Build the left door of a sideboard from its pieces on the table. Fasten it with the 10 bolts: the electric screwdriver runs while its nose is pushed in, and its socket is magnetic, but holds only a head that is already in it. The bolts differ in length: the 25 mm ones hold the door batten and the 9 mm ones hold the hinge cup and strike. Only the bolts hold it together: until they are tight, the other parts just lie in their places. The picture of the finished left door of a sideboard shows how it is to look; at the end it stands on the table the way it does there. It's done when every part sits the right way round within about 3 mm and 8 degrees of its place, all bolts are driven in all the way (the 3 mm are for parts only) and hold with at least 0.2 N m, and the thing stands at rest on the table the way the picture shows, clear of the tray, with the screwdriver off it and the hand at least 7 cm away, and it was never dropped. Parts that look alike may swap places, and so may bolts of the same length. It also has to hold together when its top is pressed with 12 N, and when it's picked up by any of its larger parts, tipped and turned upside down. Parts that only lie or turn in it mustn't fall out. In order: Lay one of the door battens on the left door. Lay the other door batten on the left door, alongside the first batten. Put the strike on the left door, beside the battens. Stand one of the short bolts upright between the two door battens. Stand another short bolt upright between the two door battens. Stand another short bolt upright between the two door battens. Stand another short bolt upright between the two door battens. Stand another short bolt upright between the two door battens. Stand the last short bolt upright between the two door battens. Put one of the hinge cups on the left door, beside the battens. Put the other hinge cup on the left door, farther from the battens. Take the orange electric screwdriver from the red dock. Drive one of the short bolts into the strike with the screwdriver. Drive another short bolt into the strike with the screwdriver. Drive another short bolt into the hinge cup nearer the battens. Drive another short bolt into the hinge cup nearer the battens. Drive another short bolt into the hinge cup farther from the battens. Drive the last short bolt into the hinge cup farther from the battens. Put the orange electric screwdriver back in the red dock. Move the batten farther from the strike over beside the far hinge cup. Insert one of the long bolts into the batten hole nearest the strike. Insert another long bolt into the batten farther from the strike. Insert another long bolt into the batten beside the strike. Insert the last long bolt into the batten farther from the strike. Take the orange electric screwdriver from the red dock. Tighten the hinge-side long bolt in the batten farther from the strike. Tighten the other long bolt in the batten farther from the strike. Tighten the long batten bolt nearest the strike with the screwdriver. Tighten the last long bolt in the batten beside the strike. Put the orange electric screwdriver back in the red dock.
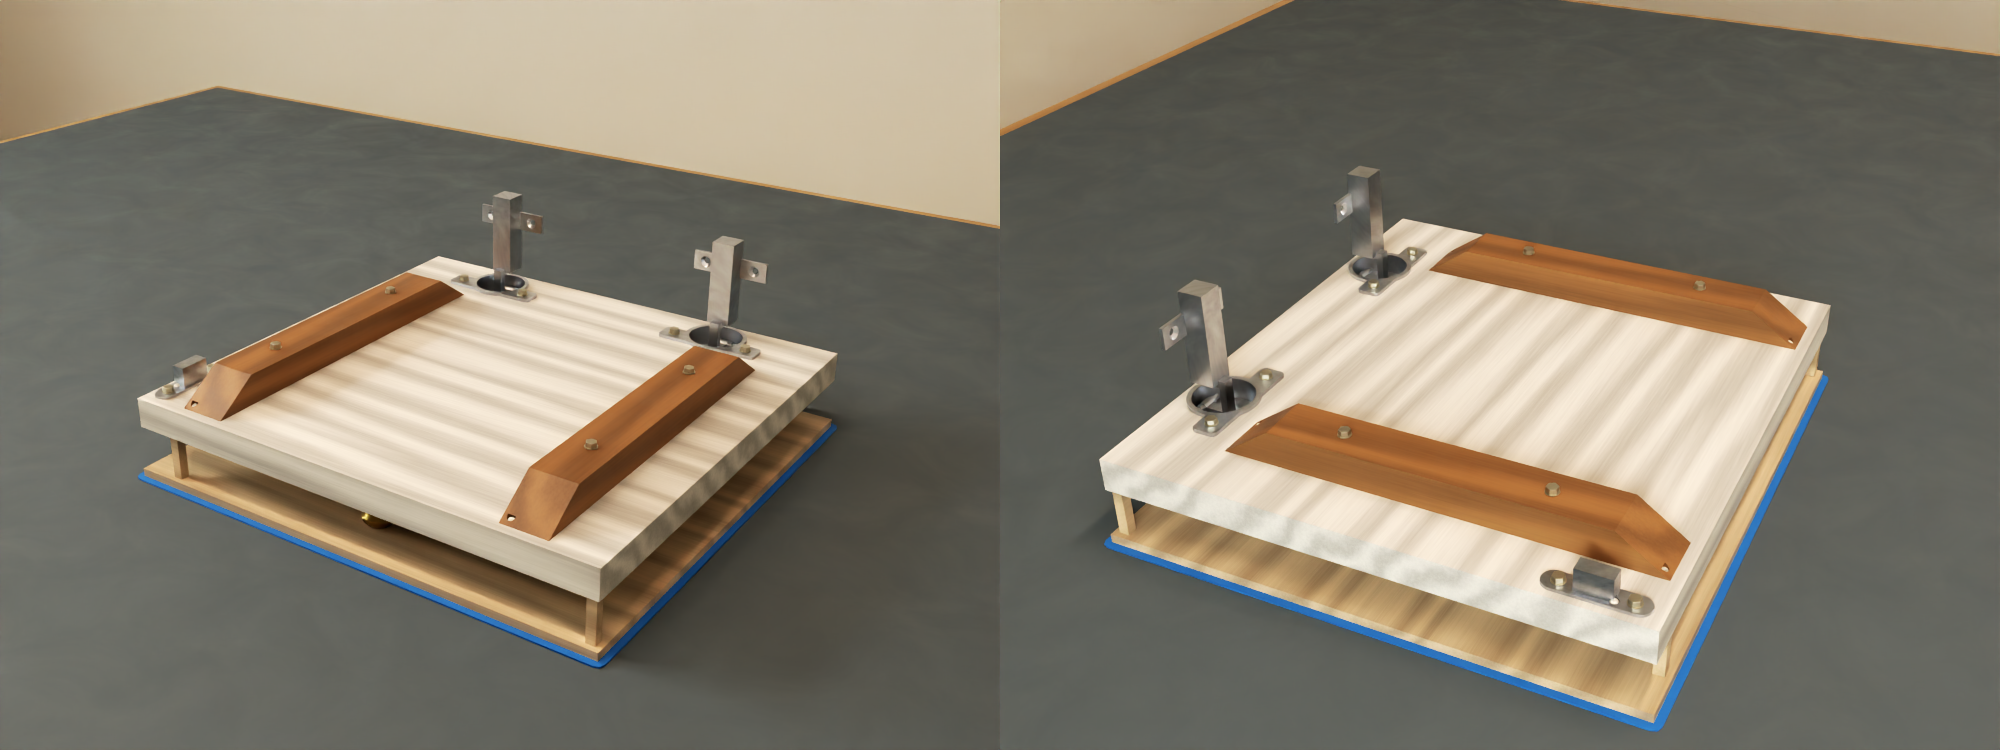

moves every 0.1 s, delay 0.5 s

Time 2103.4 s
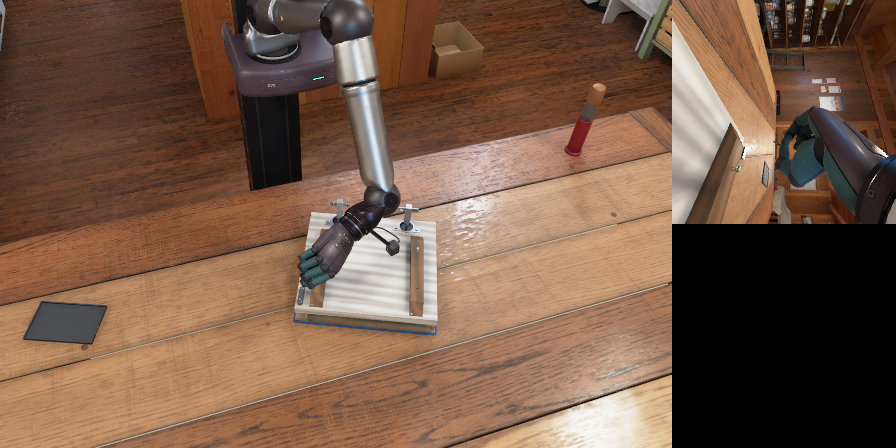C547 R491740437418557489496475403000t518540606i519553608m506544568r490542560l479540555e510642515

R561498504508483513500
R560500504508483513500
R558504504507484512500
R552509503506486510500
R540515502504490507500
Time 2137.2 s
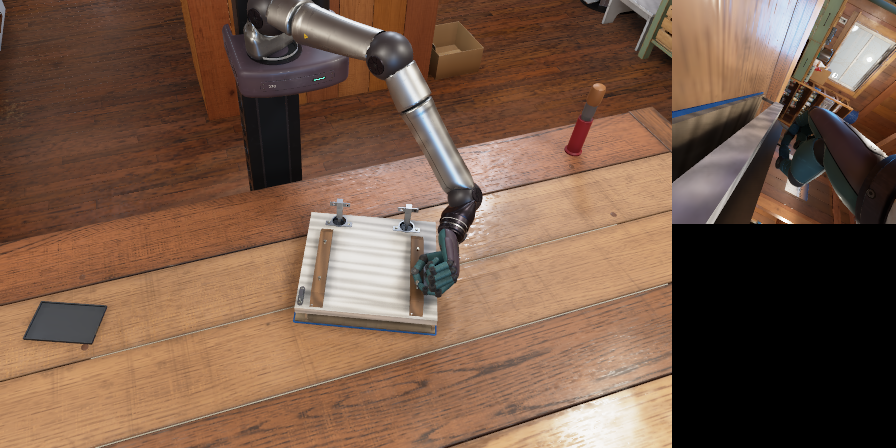C547 R546752440415529456547506412000t518541606i519552607m506544568r490542560l479540555e530667527

Ri500498499
hold
hold
hold
hold
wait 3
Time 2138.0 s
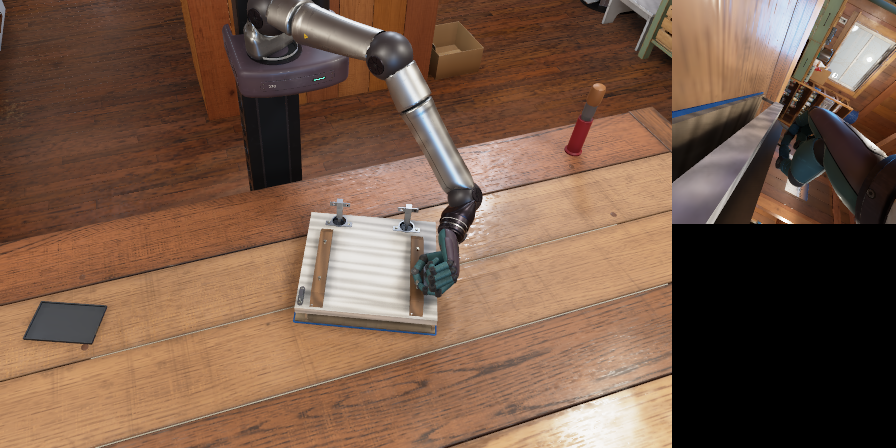C547 R546752440415529456547506412000t518541606i519552607m506544568r490542560l479540555e530667527

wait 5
R499500501
hold
hold
R499500501
R500501501
R500501501
hold
hold
hold
hold
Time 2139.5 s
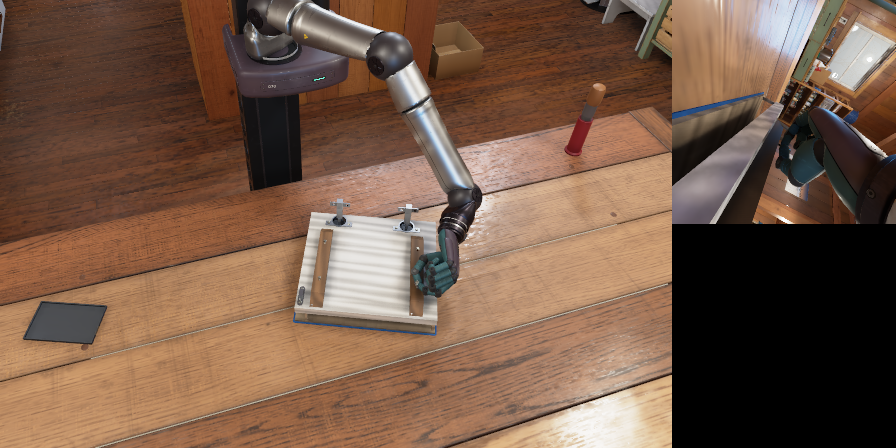C547 R546752440415529456547506412000t518541606i519552607m506544568r490542560l479540555e530667527

hold
hold
hold
hold
hold
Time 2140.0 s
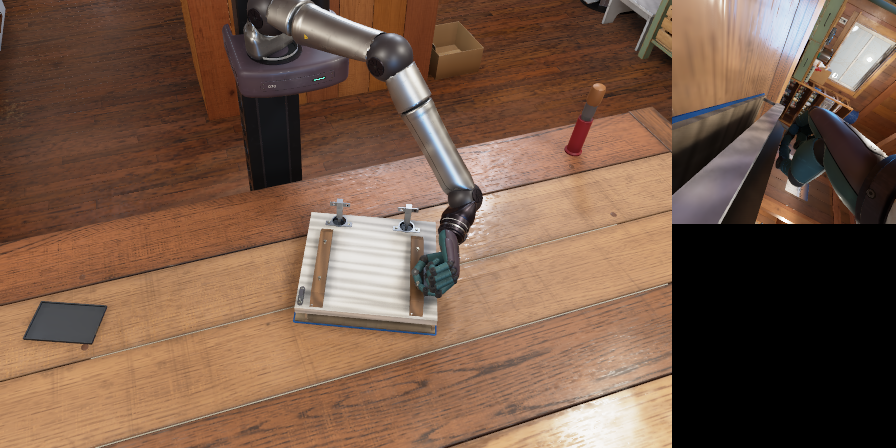C547 R546752440415529456547506412000t518541606i519552607m506544568r490542560l479540555e530668527

hold
hold
hold
hold
hold
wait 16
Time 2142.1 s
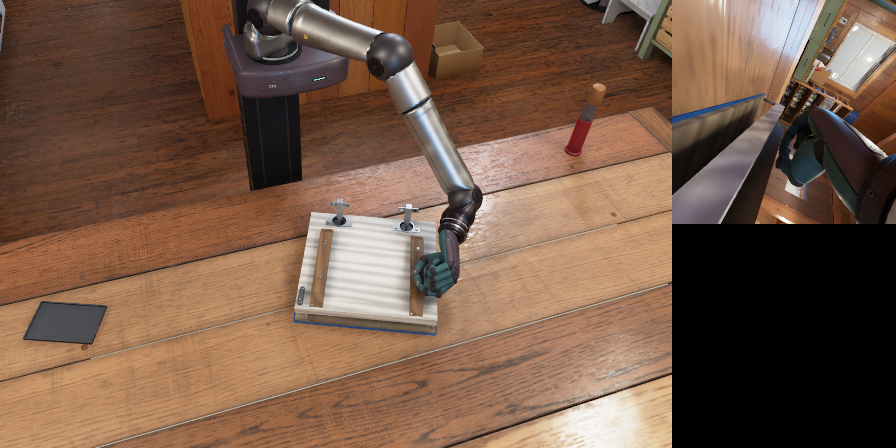C547 R546752440415529456547506412000t518541606i519552607m506544568r490542560l479540555e530668527

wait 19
Rt500501500i500499500
Rt500501500i500499500
Rt500498500i500502500
Rt500495500i499505500
hold
Rt500497500i499504500m500500503r500499503l500500502
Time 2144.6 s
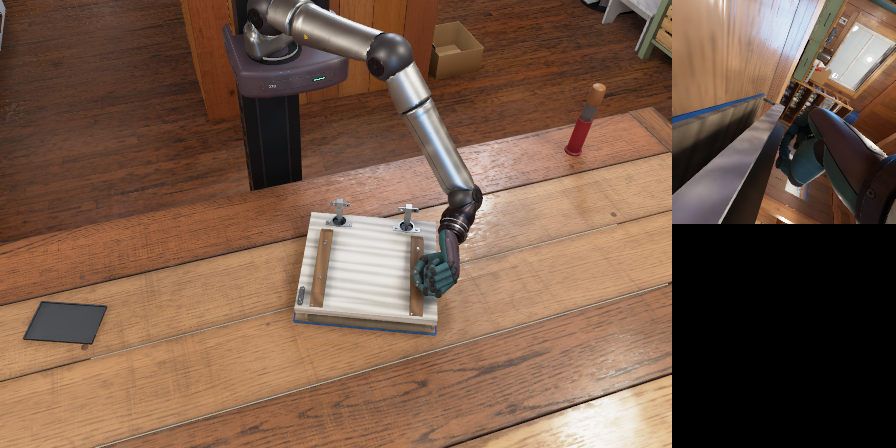C547 R546752440415529456547506412000t518541606i519552608m506544568r490542560l479540555e530668527

Ri500502500m500499504r500499504l500499503
Rm500499505r500499505l500499504
Rt500496500i500504500
Rm500500502
Rt500497500m500500501
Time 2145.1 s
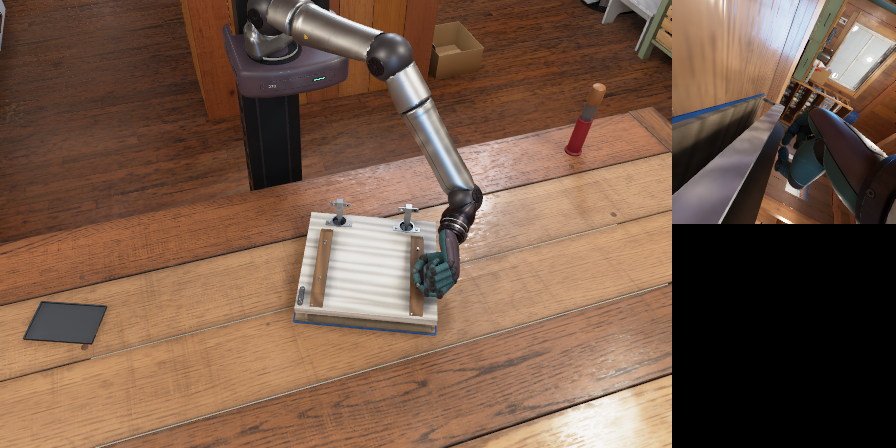C547 R546752440415529456547506412000t518536606i519557608m506544568r490541560l479540555e530668527

Rr500500501
Rt500499500m500500501
R499498501
R501497502
R503494503
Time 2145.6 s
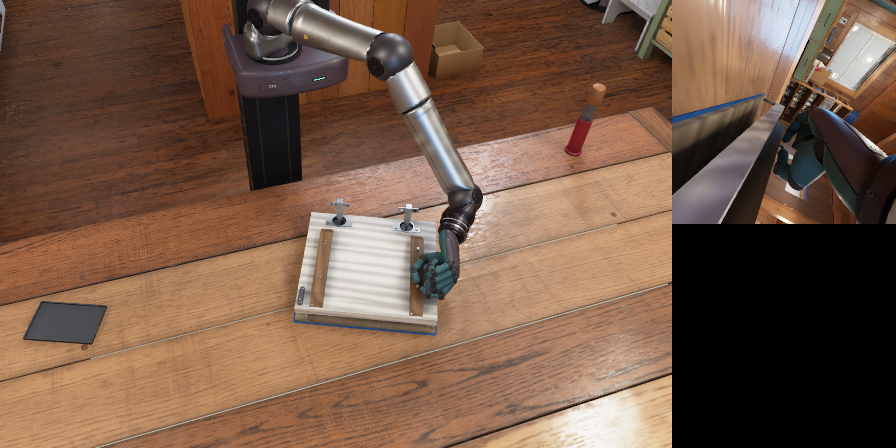C547 R546752440415529456547506412004t517533606i518561608m506543574r490540566l479539559e530668527

R507491505
R509487506
R508487505
R505491503
hold
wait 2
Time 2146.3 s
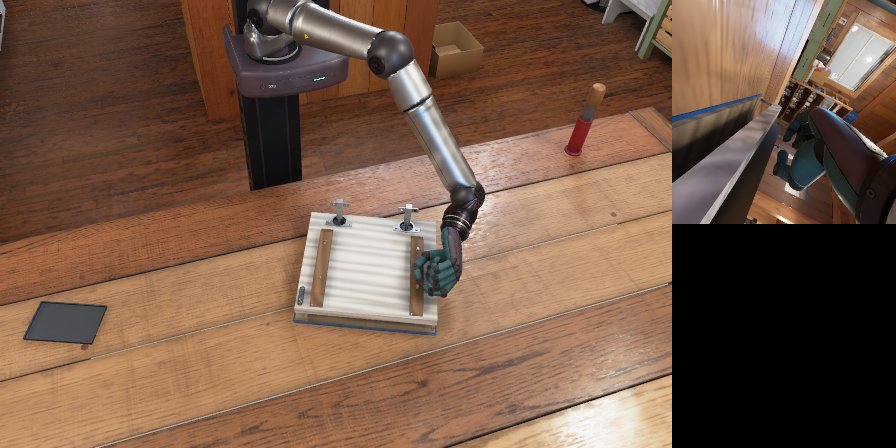C547 R548750442415529456547506412005t517532606i518561608m506543574r490540566l479539559e531666527

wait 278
R499495501
R499487501
R499480501
R499478501
R499482500
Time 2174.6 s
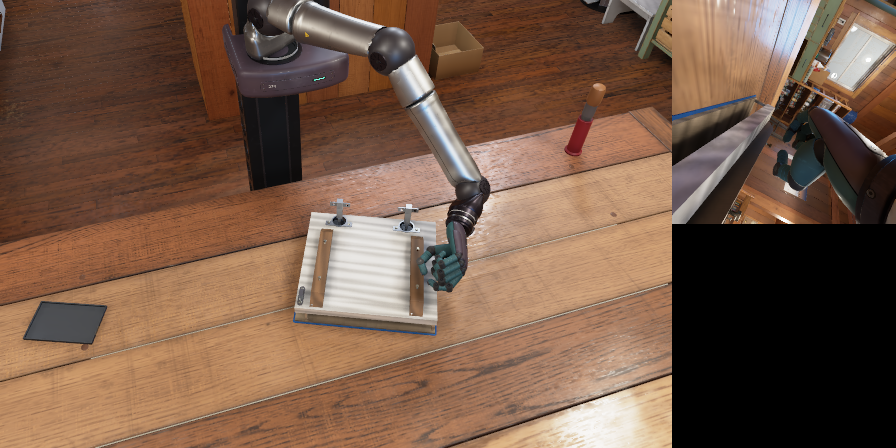C547 R550748442415529456547506412005t517532606i518561608m506543574r490540566l479539559e531665528

hold
hold
hold
hold
hold
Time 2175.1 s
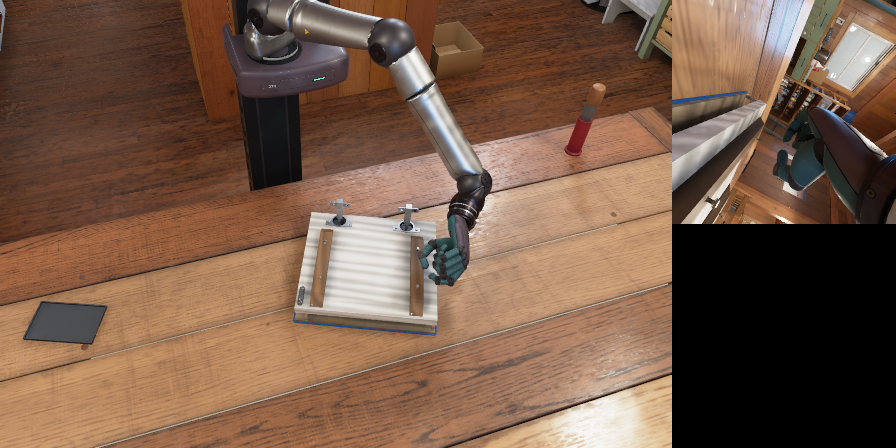C547 R550741442415529456547506412005t517532606i518561608m506543574r490540566l479539559e530659528

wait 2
R498499501
Rt500499503i499503504m500500502
Rt501490511i498513513m499502515r500498508l500499503
Rt500474518i500530518m498515536r499505532l502497518
Rt499465514i501535512m498547546r497536553l498516543
Rt498469506i504530502m498559534r499565545l493551544
Rt498481500i504515498m500548514r501555524l490563525
Rt498489498m500523501r497533503
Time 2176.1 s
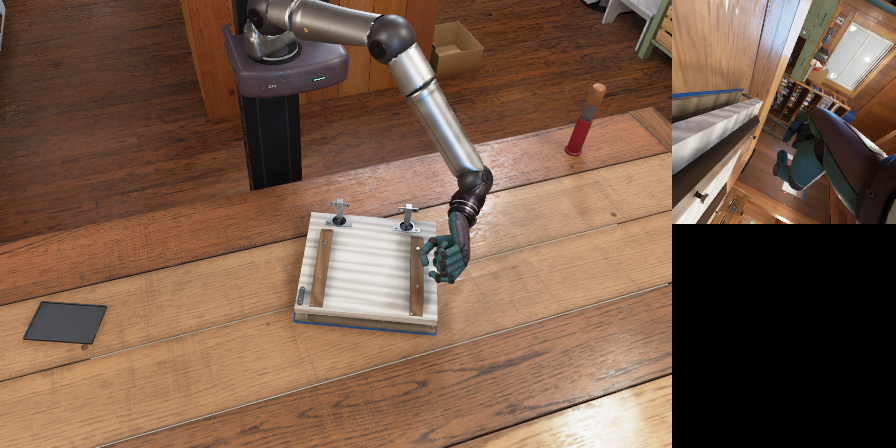C547 R550740442415529456547506412010t518530610i517565613m506543579r490540568l479538560e530658528

Rt499495499i501502500r499513498l500522493
Rm500502500l501509495
hold
hold
Rl500500501
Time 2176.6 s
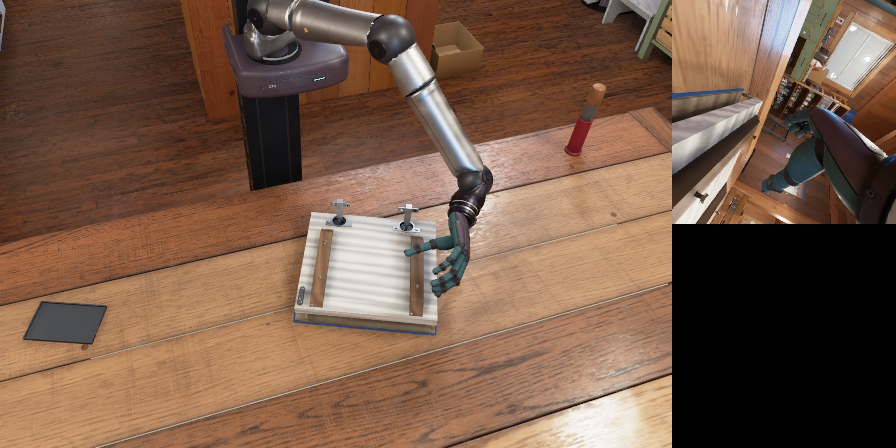C547 R550740442415529456547506412096t516490624i521605624m504604625r489600623l471595607e530658528

hold
Rl501500500
Rl500501499
hold
hold
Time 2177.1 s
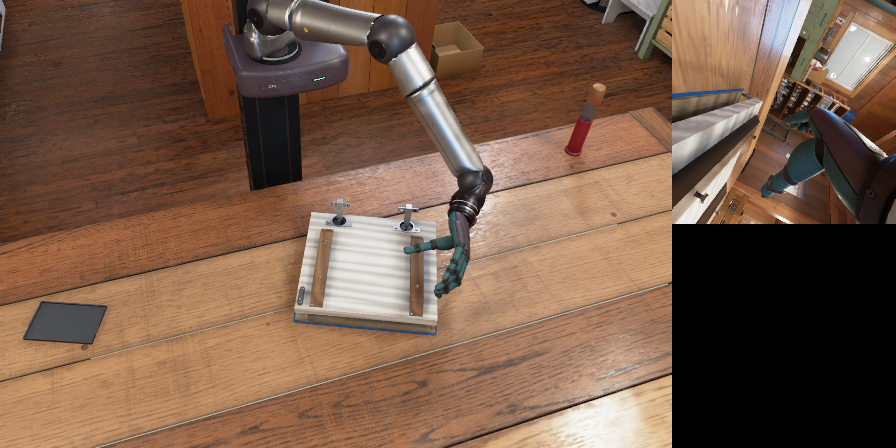C547 R550740442415529456547506412096t515488623i521606624m504606625r488607622l472605602e530658528

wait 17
B500502500
B500508500
B500518500
B500529500
B500539500
B500547500
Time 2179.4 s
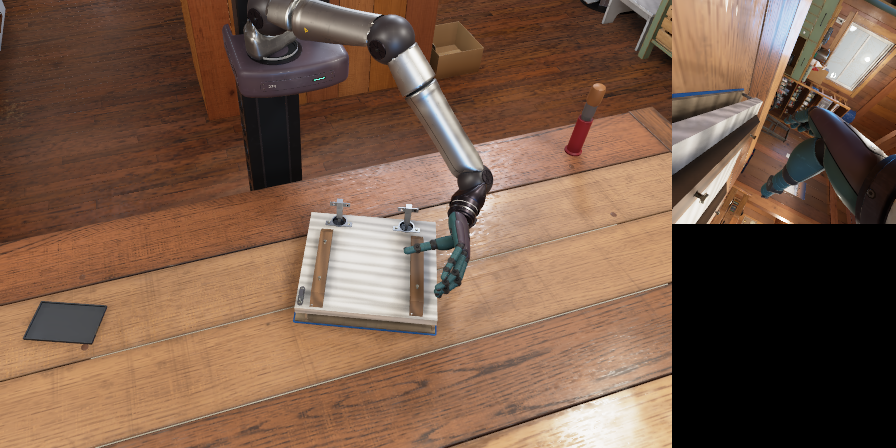C547 R550740442415529456547506412096t515488623i521606624m504606625r488607622l473601604e530658528

R500499501 B499554500
B499559500
B499563500
B500564500
B500563500
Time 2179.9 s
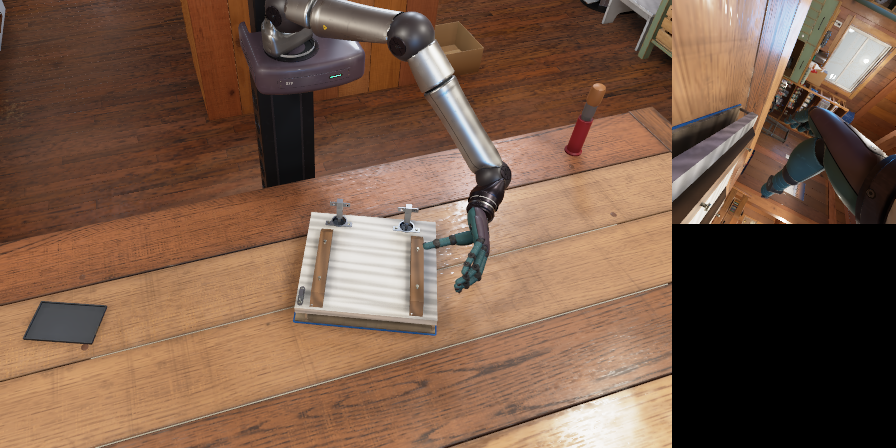C547 R565740447415529456547506412096t515488623i521606624m504606625r488607622l473601604e546659533

B500560500
B499556500
B499550500
B500543500
B500533500
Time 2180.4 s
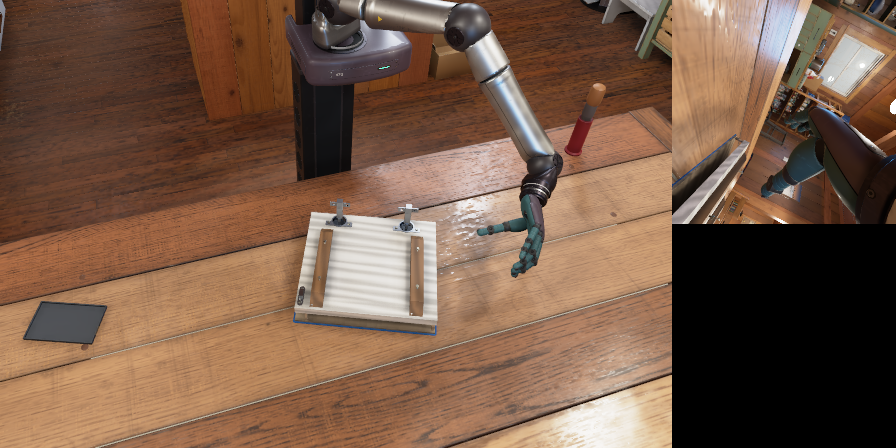C547 R597741458415529456547506412096t515488623i521606624m504606625r488607622l473601604e578659544

B500523500
B500512500
hold
hold
hold
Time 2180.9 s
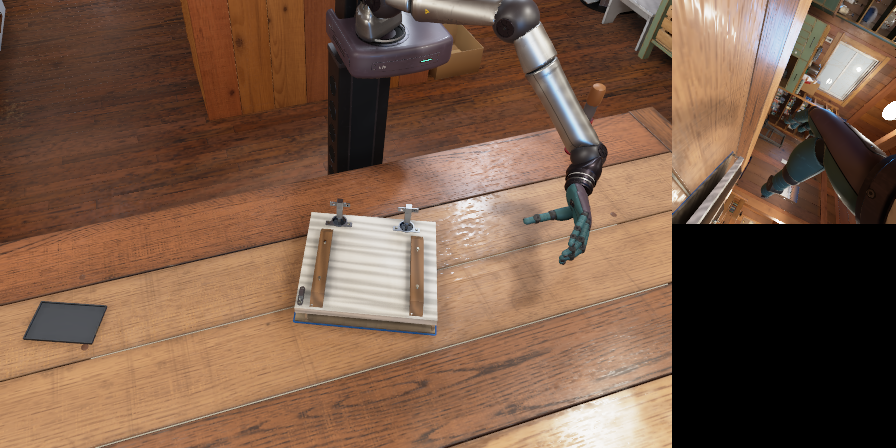C547 R623741466415529456547506412096t515488623i521606624m504606625r488607622l473601604e601658552

hold
hold
hold
hold
hold
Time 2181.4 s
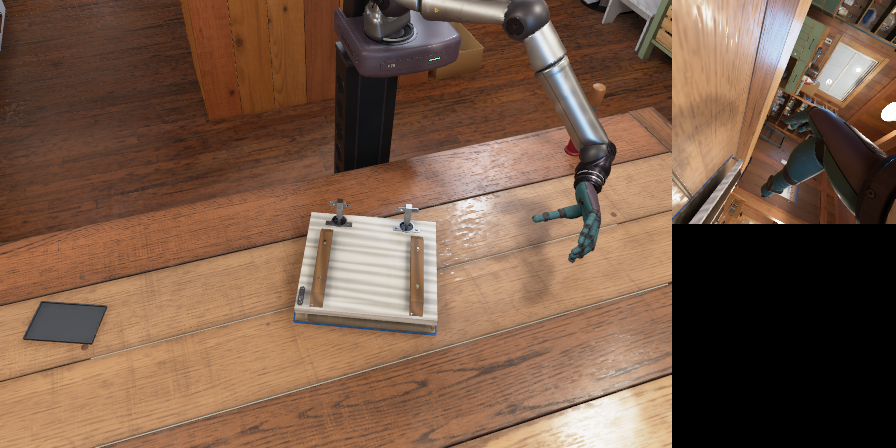C547 R624740466415529456547506412096t515488623i521606624m504606625r488607622l473601604e604658552

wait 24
R499496501
R498490501
R499480501
R500467502
R503456507
R507446514500499500500
